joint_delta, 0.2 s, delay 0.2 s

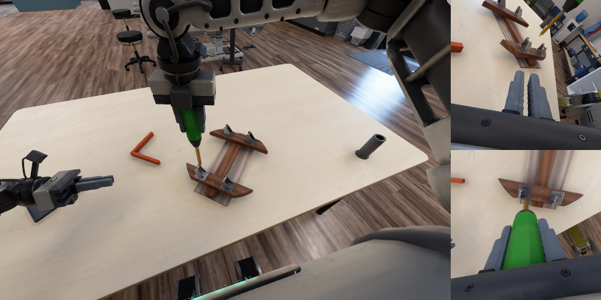R joints 111 18 -102 97 -70 83 93, 407 -20 266, 0 1 -100, -29 -96 -1, 33. L joints 19 58 -34 82 -38 74 -72, 409 235 125, 6 -97 -22, -87 -16 47, 7. Torso joints 409. Base. Head -15 50. Camera 115 -20 518, 62 -17 -77, -26 -97 0

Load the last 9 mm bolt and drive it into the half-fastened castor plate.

R465528470518457468488490 L521591460542444340757501 B500500500
